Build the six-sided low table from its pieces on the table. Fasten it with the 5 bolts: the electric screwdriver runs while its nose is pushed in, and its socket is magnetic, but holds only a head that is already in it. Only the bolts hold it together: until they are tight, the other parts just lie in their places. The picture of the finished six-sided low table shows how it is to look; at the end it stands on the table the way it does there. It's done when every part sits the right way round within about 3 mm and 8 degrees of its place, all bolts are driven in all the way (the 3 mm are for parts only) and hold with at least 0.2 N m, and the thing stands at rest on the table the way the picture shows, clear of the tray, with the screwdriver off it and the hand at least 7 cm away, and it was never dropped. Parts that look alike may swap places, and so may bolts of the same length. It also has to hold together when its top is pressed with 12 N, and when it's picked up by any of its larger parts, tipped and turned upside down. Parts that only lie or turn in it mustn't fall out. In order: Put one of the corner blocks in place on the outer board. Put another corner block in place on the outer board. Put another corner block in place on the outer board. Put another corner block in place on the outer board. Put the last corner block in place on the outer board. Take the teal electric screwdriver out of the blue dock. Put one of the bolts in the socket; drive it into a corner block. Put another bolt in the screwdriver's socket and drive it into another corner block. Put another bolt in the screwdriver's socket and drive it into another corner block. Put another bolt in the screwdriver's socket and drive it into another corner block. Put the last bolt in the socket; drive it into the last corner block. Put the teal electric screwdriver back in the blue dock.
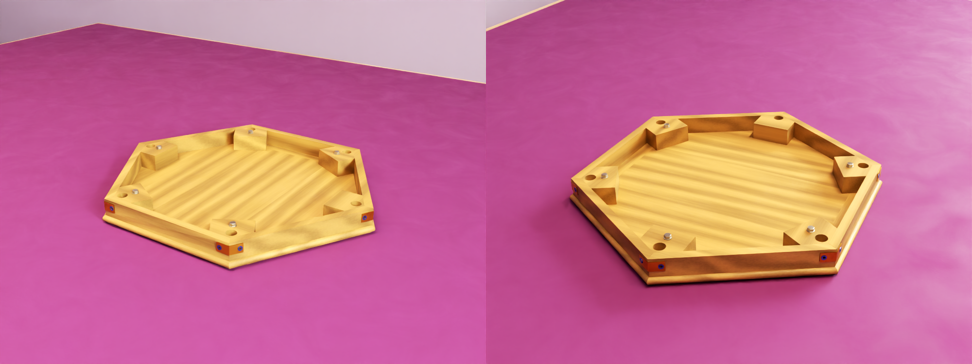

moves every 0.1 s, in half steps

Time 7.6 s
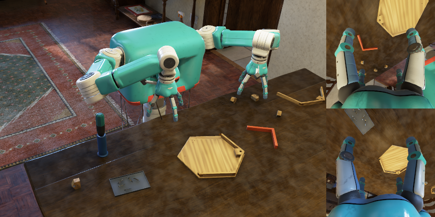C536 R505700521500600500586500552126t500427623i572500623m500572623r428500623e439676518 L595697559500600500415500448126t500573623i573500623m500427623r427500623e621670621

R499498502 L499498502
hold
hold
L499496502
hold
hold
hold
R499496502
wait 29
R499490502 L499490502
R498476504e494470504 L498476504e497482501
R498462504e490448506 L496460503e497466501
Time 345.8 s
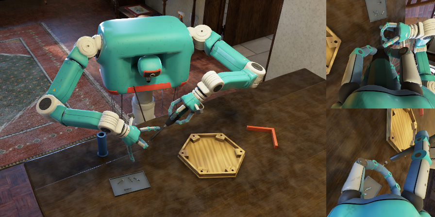C536 R487754530568570520543484411000t500498609i586500616m500504611r414500616e386725551 L515724539432571481465446423026t500520622i520500622m500480622r480500622e604703596

Li460493466m498542466r542493463
Li460493466m498542466r542493463
Li460493466m498542466r542493463
Li460493466m498542466r542493463
Li460493466m498542466r542493463
Li460493466m498542466r542493463
Li460493466m498542466r542493463
Li460493466m498542466r542493463
Li460493466m498542466r542493463
Li460493466m498542466r542493463
Li460493466m498542466r542493463
Li460493466m498542466r542493463
Li460493466m498542466r542493463
Li460493466m498542466r542493463
Li460493466m498542466r542493463
Li460493466m498542466r542493463
Li460493466m498542466r542493463
Li460493466m498542466r542493463
Li460493466m498542466r542493463
Li460493466m498542466r542493463
Li460493466m498542466r542493463
Li460493466m498542466r542493463
Li460493466m498542466r542493463
Li460493466m498542466r542493463
Li460493466m498542466r542493463
Li460493466m498542466r542493463
Li460493466m498542466r542493463
Li460493466m498542466r542493463
Li460493466m498542466r542493463
Li460493466m498542466r542493463
Li460493466m498542466r542493463
Li460493466m498542466r542493463
Li460493466m498542466r542493463
Li460493466m498542466r542493463
Li460493466m498542466r542493463
Li460493466m498542466r542493463
Li460493466m498542466r542493463
Li460493466m498542466r542493463
Li460493466m498542466r542493463
Li460493466m498542466r542493463
Li460493466m498542466r542493463
Li460493466m498542466r542493463
Li460493466m498542466r542493463
Li460493466m498542466r542493463
Li460493466m498542466r542493463
Li460493466m498542466r542493463
Li460493466m498542466r542493463
Li460493466m498542466r542493463
Li460493466m498542466r542493463
Li460493466m498542466r542493463
Li460493466m498542466r542493463
Li460493466m498542466r542493463
Li460493466m498542466r542493463
Li460493466m498542466r542493463
Li460493466m498542466r542493463
Li460493466m498542466r542493463
Li460493466m498542466r542493463
Li460493466m498542466r542493463
Li460493466m498542466r542493463
Li460493466m498542466r542493463
Li460493466m498542466r542493463
Li460493466m498542466r542493463
Li460493466m498542466r542493463
Li460493466m498542466r542493463
Li460493466m498542466r542493463
Li460493466m498542466r542493463
Li460493466m498542466r542493463
Li460493466m498542466r542493463
Li460493466m498542466r542493463
Li460493466m498542466r542493463
Li460493466m498542466r542493463
Li460493466m498542466r542493463
Li460493466m498542466r542493463
Li460493466m498542466r542493463
Li460493466m498542466r542493463
Li460493466m498542466r542493463
Li460493466m498542466r542493463
Li460493466m498542466r542493463
Li460493466m498542466r542493463
Li460493466m498542466r542493463
Li460493466m498542466r542493463
Li460493466m498542466r542493463
Lt500475484i460493466m498542466r542493463
Li460493466m498542466r542493463
Li460493466m498542466r542493463
Li460493466m498542466r542493463
Li460493466m498542466r542493463
Li460493466m498542466r542493463
Li460493466m498542466r542493463
Li460493466m498542466r542493463
Li460493466m498542466r542493463
Li460493466m498542466r542493463
Li460493466m498542466r542493463
Li460493466m498542466r542493463
Li460493466m498542466r542493463
Li460493466m498542466r542493463
Li460493466m498542466r542493463
Li460493466m498542466r542493463
Li460493466m498542466r542493463
Li460493466m498542466r542493463
Li460493466m498542466r542493463
Li460493466m498542466r542493463
Li460493466m498542466r542493463
Li460493466m498542466r542493463
Li460493466m498542466r542493463
Li460493466m498542466r542493463
Li460493466m498542466r542493463
Li460493466m498542466r542493463
Li460493466m498542466r542493463
Li460493466m498542466r542493463
R486496504 Li460493466m498542466r542493463
R462498508 Li460493466m498542466r542493463
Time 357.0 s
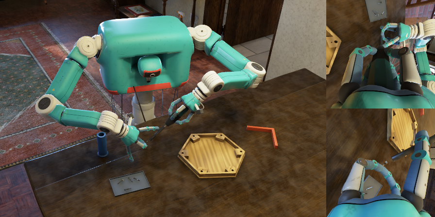C536 R485754530568571520543484411000t500498609i586500616m500504611r414500616e385725552 L515724539432571481465446423026t500520622i520500622m500480623r480500622e604703596

R439500501 Li460493466m498542466r542493463
R423500484499502502500 Li460493466m498542466r542493463
R432504463498508514500 Li460493466m498542466r542493463
R464516437498518535500 Li460493466m498542466r542493463
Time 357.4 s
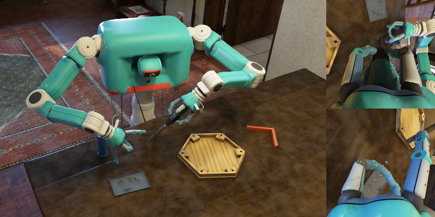C536 R470756524563576516539487409000t500498609i586500616m500504611r414500616e376722555 L515723539432571481465446423026t500520622i520500622m500480623r480500622e604703596

R499526425498528549500 Li460493466m498542466r542493463
R525528422498532558500 Li460493466m498542466r542493463
R538530426497534562500 Li460493466m498542466r542493463
R544534429495534561500 Li460493466m498542466r542493463
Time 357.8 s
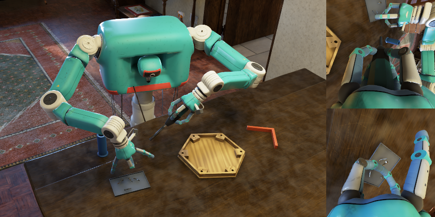C536 R475764506527596504519499402000t500498609i586500616m500504611r414500616e394714542 L515724539432571481465446423026t500520622i520500622m500480623r480500622e604703596

R539536438494530555500 Li460493466m498542466r542493463
R530538455496524541500 Li460493466m498542466r542493463
R519538472497514526500 Li460493466m498542466r542493463
R507538490499506512500 Li460493466m498542466r542493463
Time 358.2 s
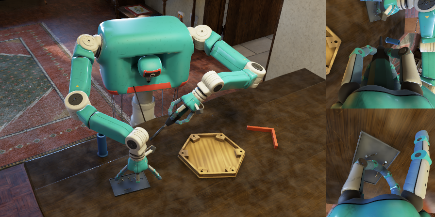C536 R480773497500600500505500400000t500498609i586500616m500504611r414500616e419710537 L515723539432571481465446423026t500520622i520500622m500480623r480500622e604702596

R502534499499502504500 Li460493466m498542466r542493463
R499528502 Li460493466m498542466r542493463
R499516502 Li460493466m498542466r542493463
R499506502 Li460493466m498542466r542493463
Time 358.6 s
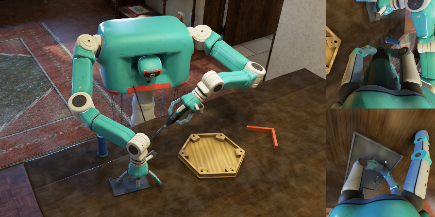C536 R480778497500600500504500400000t500498609i586500616m500504611r414500616e422713538 L515723539432571481465446423026t500520622i520500622m500480623r480500622e604702596

Ri501500499m500496497r499500499 Li460493466m498542466r542493463
Rt500497500i504500497m500501498r497500498 Li460493466m498542466r542493463
Rt500492502i508500494m500506500r493500495 Li460493466m498542466r542493463
Rt500490502i509500493m500509500r492500494 Li460493466m498542466r542493463
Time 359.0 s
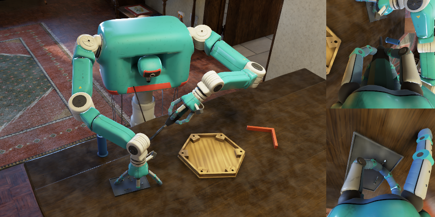C536 R480779497500600500504500400000t500493610i591500613m500507610r409500613e422713538 L515723539432571481465446423026t500520622i520500622m500480623r480500622e604702596

Rt500492502r493500494 Li460493466m498542466r542493463
Rm500505501 Li460493466m498542466r542493463
Rr498500498 Li460493466m498542466r542493463
Rr498500498 Li460493466m498542466r542493463
R499494502 Li460493466m498542466r542493463
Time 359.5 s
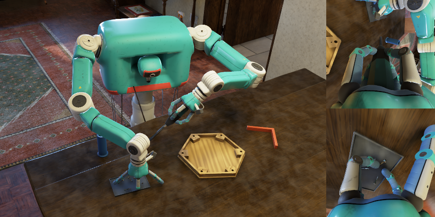C536 R480779497500600500504500400012t500488611i596500609m500513611r406500610e422713538 L515723539432571481465446423026t500520622i520500622m500480623r480500622e604702596

R499486502 Li460493466m498542466r542493463
R499474502 Li460493466m498542466r542493463
R499460502 Li460493466m498542466r542493463
R499452502e491486495 Li460493466m498542466r542493463
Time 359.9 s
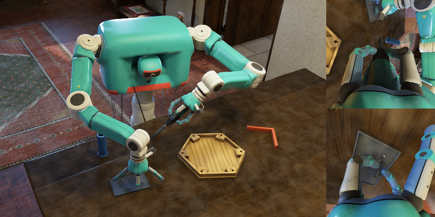C536 R480773497500600500504500400012t500487611i596500609m500513611r406500610e421711537 L515723539432571481465446423026t500520622i520500622m500480623r480500622e604702596

R499448502 Li460493466m498542466r542493463
R499456502 Li460493466m498542466r542493463
R501476502 Li460493466m498542466r542493463
Li460493466m498542466r542493463
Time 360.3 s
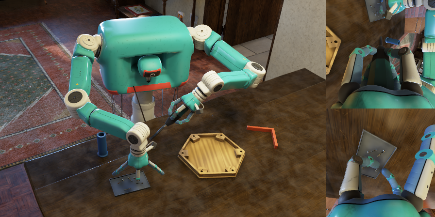C536 R480766497500600500504500400012t500487611i596500609m500513611r406500610e419708536 L515723539432571481465446423026t500520622i520500622m500480623r480500622e604702596

Li460493466m498542466r542493463
R499496502 Li460493466m498542466r542493463
Li460493466m498542466r542493463
Li460493466m498542466r542493463
Li460493466m498542466r542493463
Li460493466m498542466r542493463
Li460493466m498542466r542493463
Li460493466m498542466r542493463
Li460493466m498542466r542493463
Li460493466m498542466r542493463
Li460493466m498542466r542493463
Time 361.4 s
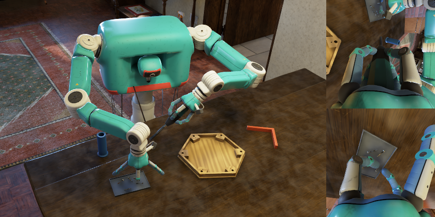C536 R480766497500600500504500400012t500487611i596500609m500513611r406500610e419708536 L515723539432571481465446423026t500520622i520500622m500480623r480500622e604702596

Li460493466m498542466r542493463
Li460493466m498542466r542493463
Li460493466m498542466r542493463
Li460493466m498542466r542493463
Li460493466m498542466r542493463
Li460493466m498542466r542493463
Li460493466m498542466r542493463
Li460493466m498542466r542493463
Li460493466m498542466r542493463
Li460493466m498542466r542493463
Li460493466m498542466r542493463
Li460493466m498542466r542493463
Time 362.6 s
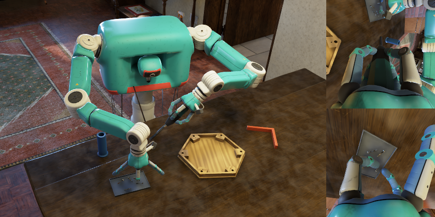C536 R480766497500600500504500400012t500487611i596500609m500513611r406500610e419708536 L515723539432571481465446423026t500520622i520500622m500480623r480500622e604702596

Li460493466m498542466r542493463
Li460493466m498542466r542493463
Li460493466m498542466r542493463
Li460493466m498542466r542493463
Li460493466m498542466r542493463
Li460493466m498542466r542493463
Li460493466m498542466r542493463
Li460493466m498542466r542493463
Li460493466m498542466r542493463
Li460493466m498542466r542493463
Li460493466m498542466r542493463
Li460493466m498542466r542493463
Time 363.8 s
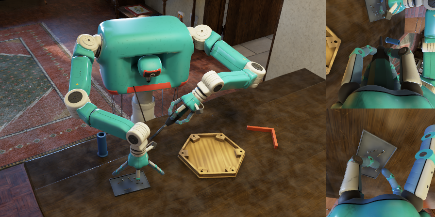C536 R480766497500600500504500400012t500487611i596500609m500513611r406500610e419708536 L515723539432571481465446423026t500520622i520500622m500480623r480500622e604702596

Li460493466m498542466r542493463
Li460493466m498542466r542493463
Li460493466m498542466r542493463
Li460493466m498542466r542493463
Li460493466m498542466r542493463
Li460493466m498542466r542493463
Li460493466m498542466r542493463
Li460493466m498542466r542493463
Li460493466m498542466r542493463
Li460493466m498542466r542493463
Li460493466m498542466r542493463
Li460493466m498542466r542493463
Li460493466m498542466r542493463
Li460493466m498542466r542493463
Li460493466m498542466r542493463
Li460493466m498542466r542493463
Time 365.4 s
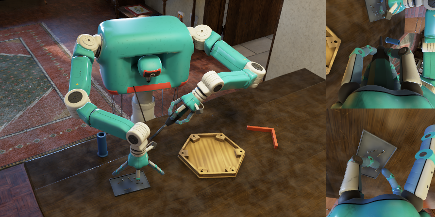C536 R480766497500600500504500400012t500487611i596500609m500513611r406500610e419708536 L515723539432571481465446423026t500520622i520500622m500480623r480500622e604702596

Li460493466m498542466r542493463
Li460493466m498542466r542493463
Li460493466m498542466r542493463
Li460493466m498542466r542493463
Li460493466m498542466r542493463
Li460493466m498542466r542493463
Li460493466m498542466r542493463
Li460493466m498542466r542493463
Li460493466m498542466r542493463
Li460493466m498542466r542493463
Li460493466m498542466r542493463
Li460493466m498542466r542493463
Li460493466m498542466r542493463
Li460493466m498542466r542493463
Li460493466m498542466r542493463
Li460493466m498542466r542493463
Li460493466m498542466r542493463
Li460493466m498542466r542493463
Li460493466m498542466r542493463
Li460493466m498542466r542493463
Li460493466m498542466r542493463
Li460493466m498542466r542493463
Li460493466m498542466r542493463
Li460493466m498542466r542493463
Li460493466m498542466r542493463
Li460493466m498542466r542493463
Li460493466m498542466r542493463
Li460493466m498542466r542493463
Li460493466m498542466r542493463
Li460493466m498542466r542493463
Li460493465m498542466r542493463
Li460493465m498542466r542493463
Li460493466m498542466r542493463
Li460493466m498542466r542493463
Li460493466m498542466r542493463
Li460493466m498542466r542493463
Li460493466m498542466r542493463
Li460493466m498542466r542493463
Li460493466m498542466r542493463
Li460493466m498542466r542493463
Li460493466m498542466r542493463
Li460493466m498542466r542493463
Li460493466m498542466r542493463
Li460493466m498542466r542493463
Li460493466m498542466r542493463
Li460493466m498542466r542493463
Li460493466m498542466r542493463
Li460493466m498542466r542493463
Li460493466m498542466r542493463
Li460493466m498542466r542493463
Li460493466m498542466r542493463
Li460493466m498542466r542493463
Li460493466m498542466r542493463
Li460493466m498542466r542493463
Li460493466m498542466r542493463
Li460493466m498542466r542493463
Li460493466m498542466r542493463
Li460493466m498542466r542493463
Li460493466m498542466r542493463
Li460493466m498542466r542493463
Li460493466m498542466r542493463
Li460493466m498542466r542493463
Li460493466m498542466r542493463
Li460493466m498542466r542493463
Li460493466m498542466r542493463
Li460493466m498542466r542493463
Li460493466m498542466r542493463
Li460493466m498542466r542493463
Li460493466m498542466r542493463
Li460493466m498542466r542493463
Li460493466m498542466r542493463
Li460493466m498542466r542493463
Li460493466m498542466r542493463
Li460493466m498542466r542493463
Li460493466m498542466r542493463
Li460493466m498542466r542493463
Li460493466m498542466r542493463
Li460493466m498542466r542493463
Li460493466m498542466r542493463
Li460493466m498542466r542493463
Li460493466m498542466r542493463
Li460493466m498542466r542493463
Li460493466m498542466r542493463
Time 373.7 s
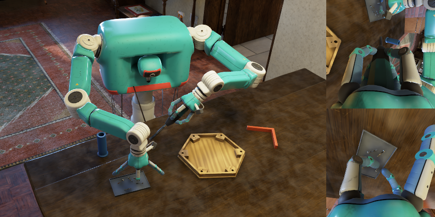C536 R480766497500600500504500400012t500487611i596500609m500513611r406500610e419708536 L515723539432571481465446423026t500520622i520500622m500480623r480500622e604702596

Li460493466m498542466r542493463
Li460493466m498542466r542493463
Li460493466m498542466r542493463
Li460493466m498542466r542493463
Li460493466m498542466r542493463
Li460493466m498542466r542493463
Li460493466m498542466r542493463
Li460493466m498542466r542493463
Li460493466m498542466r542493463
Li460493466m498542466r542493463
Li460493466m498542466r542493463
Li460493466m498542466r542493463
Li460493466m498542466r542493463
Li460493466m498542466r542493463
Li460493466m498542466r542493463
Li460493466m498542466r542493463
Li460493466m498542466r542493463
Li460493466m498542466r542493463
Li460493466m498542466r542493463
Li460493466m498542466r542493463
Li460493466m498542466r542493463
Li460493466m498542466r542493463
Li460493466m498542466r542493463
Li460493466m498542466r542493463
Li460493466m498542466r542493463
Li460493466m498542466r542493463
Li460493466m498542466r542493463
Li460493466m498542466r542493463
Li460493466m498542466r542493463
Li460493466m498542466r542493463
Li460493466m498542466r542493463
Li460493466m498542466r542493463
Li460493466m498542466r542493463
R499500502 Li460493466m498542466r542493463
R499520504 Li460493466m498542466r542493463
R499540504 Li460493466m498542466r542493463
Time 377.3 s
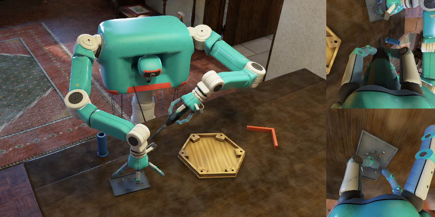C536 R480769497500600500504500400012t500487611i596500609m500513611r406500610e420709537 L515723539432571481465446423026t500520622i520500622m500480623r480500622e604702596

R499542504 Li460493466m498542466r542493463
R501536504 Li460493466m498542466r542493463
R500530506 Li460493466m498542466r542493463
R502522507 Li460493466m498542466r542493463
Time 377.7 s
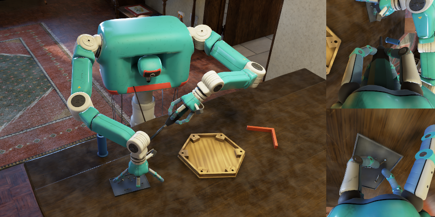C536 R480777498500600500504500400012t500487611i596500609m500513611r406500610e421713538 L515723539432571481465446423026t500520622i520500622m500480623r480500622e604702596

R501510502 Li460493466m498542466r542493463
Li460493466m498542466r542493463
Li460493466m498542466r542493463
R499496502 Li460493466m498542466r542493463
Li460493466m498542466r542493463
R499498502 Li460493466m498542466r542493463
R499500502 Li460493466m498542466r542493463
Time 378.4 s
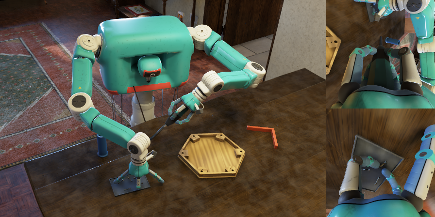C536 R481779498500600500504500400012t500487611i596500609m500513611r406500610e422713539 L515723539432571481465446423026t500520622i520500622m500480623r480500622e604702596

R499502502 Li460493466m498542466r542493463
R499502502 Li460493466m498542466r542493463
R499502502 Li460493466m498542466r542493463
R499502502 Li460493466m498542466r542493463
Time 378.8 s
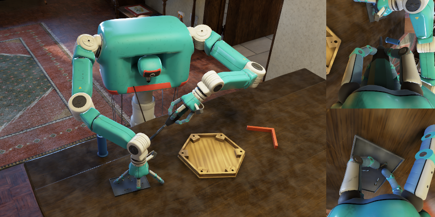C536 R481779498500600500504500400012t500488611i596500609m500513611r406500610e422714539 L515723539432571481465446423026t500520622i520500622m500480623r480500622e604702596

Li460493466m498542466r542493463
Rt500501501m500498500r498500498 Li460493466m498542466r542493463
Rt500504501m500495500 Li460493466m498542466r542493463
Li460493466m498542466r542493463
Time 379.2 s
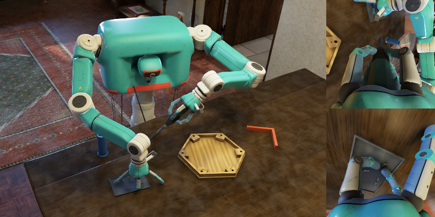C536 R481780498500600500504500400008t500490610i596500609m500511611r406500610e422714539 L515723539432571481465446423026t500520622i520500622m500480623r480500622e604702596

Rt500504501m500495500 Li460493466m498542466r542493463
Rt500504500m500495500 Li460493466m498542466r542493463
Rt500504501 Li460493466m498542466r542493463
Rt500501500m500499500 Li460493466m498542466r542493463
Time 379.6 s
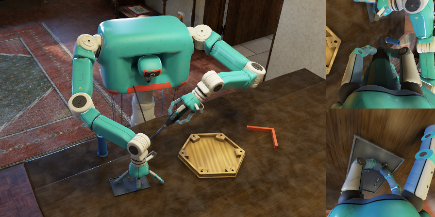C536 R481780498500600500504500400000t500495611i596500609m500507611r406500611e422714539 L515723539432571481465446423026t500520622i520500622m500480623r480500622e604702596

R499502502t500501498i499500501m500497497r498500499 Li460493466m498542466r542493463
Rt500502497i496500504m500495496r501500500 Li460493466m498542466r542493463
Ri495500504r502500502 Li460493466m498542466r542493463
Rt500503499i495500504r505500504 Li460493466m498542466r542493463
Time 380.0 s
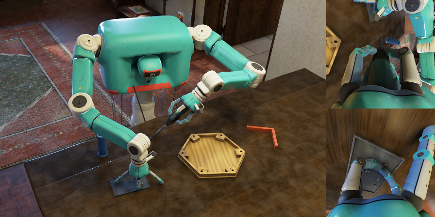C536 R481780498500600500504500400000t500495610i594500610m500506610r406500610e422714539 L515723539432571481465446423026t500520622i520500622m500480623r480500622e604702596

Ri496500503r505500504 Li460493466m498542466r542493463
Ri495500503 Li460493466m498542466r542493463
Ri495500503 Li460493466m498542465r542493463
Ri495500503r505500504 Li460493466m498542465r542493463
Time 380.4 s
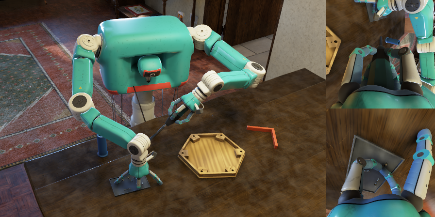C536 R481780498500600499504500400000t500495610i589500614m500506610r408500612e422714539 L515723539432571481465446423026t500520622i520500622m500480623r480500622e604702596

Li460493466m498542466r542493463
Li460493466m498542466r542493463
Rr503500502 Li460493466m498542466r542493463
Rr502500502 Li460493466m498542466r542493463
Li460493466m498542465r542493463
Rr504500503 Li460493466m498542465r542493463
Rr503500502 Li460493466m498542466r542493463
Li460493466m498542466r542493463
Rr503500503 Li460493466m498542466r542493463
Rr505500504 Li460493466m498542466r542493463
Li460493466m498542465r542493463
Rr504500503 Li460493466m498542465r542493463
Rr502500502 Li460493466m498542466r542493463
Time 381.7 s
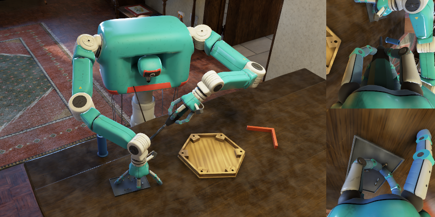C536 R481780498500600499504499400000t500495610i588500615m500506610r408500613e422714539 L515723539432571481465446423026t500520622i520500622m500480622r480500622e604702596

Rt500503498m500494497 Li460493466m498542466r542493463
R497496503m500494496r503500502 Li460493466m498542466r542493463
R497488503i496500503 Li460493466m498542465r542493463
R499480504t500504497i496500503m500493495r503500502 Li460493466m498542465r542493463
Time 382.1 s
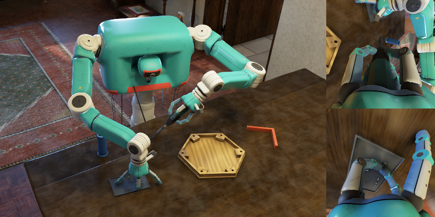C536 R480779498499600500504500400000t500495611i586500616m500506611r411500615e421713539 L515723539432571481465446423026t500520622i520500622m500480623r480500622e604702596

R499468502t500505496i495500503m500492494r501500501 Li460493466m498542466r542493463
R497454503501500498500i494500503m500491494r499500500 Li460493466m498542466r542493463
R495444511502498494500t500506496i494500503m500491493r499500500 Li460493466m498542466r542493463
R485444531502490480500i495500503r501500500 Li460493466m498542465r542493463
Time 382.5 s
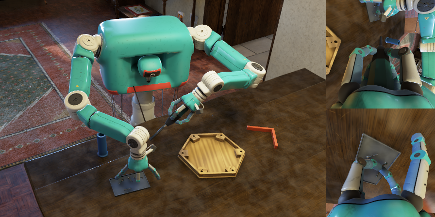C536 R480770499502600500505500400000t500495611i580500619m500506611r414500617e418710537 L515723539432571481465446423026t500520622i520500622m500480623r480500622e604702596

R471452556502480465500i496500502 Li460493466m498542465r542493463
R457464575503474453500 Li460493466m498542466r542493463
R456472585503470447500i498500501 Li460493466m498542466r542493463
R456474587504470445500r497500498e373534565 Li460493466m498542466r542493463
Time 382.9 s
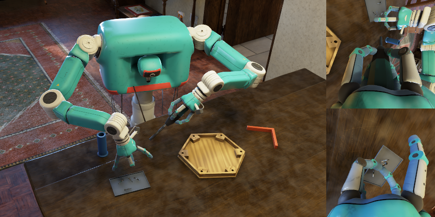C536 R473762514533594505523497403000t500496611i576500621m500506611r419500620e390713543 L515723539432571481465446423026t500520622i520500622m500480623r480500622e604702596

R456472585504470445500 Li460493466m498542465r542493463
R477476579503470449500 Li460493466m498542465r542493463
R504480572503472453500i499500500 Li460493466m498542466r542493463
R537484546503482468500 Li460493466m498542466r542493463
